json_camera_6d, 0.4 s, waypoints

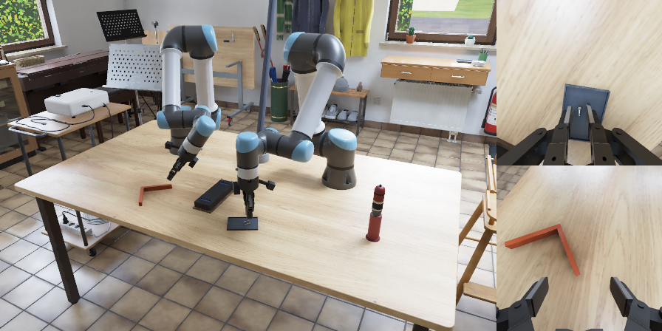R -317 31 1644, -55 69 48, 22 -44 87, 85. L 3 166 1408, 2 90 44, 13 43 -89, 20. Camera 819, -2 -90 -44
{"right": {"position": [-0.317, 0.031, 1.644], "rotation": [-0.809, -0.581, -0.090, 0.218, -0.438, 0.872], "gripper": 0.085}, "left": {"position": [0.003, 0.166, 1.408], "rotation": [0.991, -0.081, 0.110, 0.135, 0.433, -0.891], "gripper": 0.020}}

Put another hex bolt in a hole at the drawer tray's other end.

{"right": {"position": [-0.256, 0.044, 1.615], "rotation": [-0.805, -0.425, -0.414, -0.227, -0.424, 0.877], "gripper": 0.085}, "left": {"position": [0.003, 0.166, 1.408], "rotation": [0.991, -0.081, 0.110, 0.135, 0.433, -0.891], "gripper": 0.020}}
